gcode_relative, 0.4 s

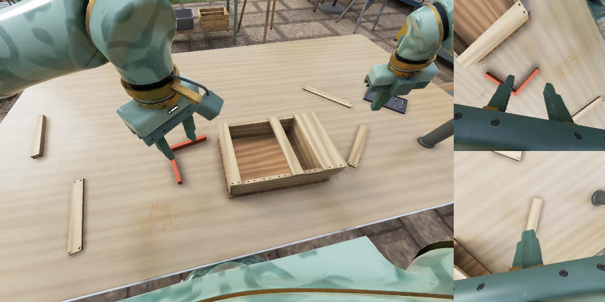R 472 -516 131, 0 -24 -97, -35 -91 23, 0. L 406 37 189, 0 -1 -100, -62 78 -1, 48. Base. Head -12 57. Camera 199 -15 459, 53 -11 -84, -21 -98 0

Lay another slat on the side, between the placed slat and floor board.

T1 G91 G1 X-17.0 Y6.5 Z-9.7 A3.9 B5.5 C28.4 S31.7
T2 G91 G1 X7.3 Y47.0 Z17.3 A-0.1 B0.2 C18.8 S48.5
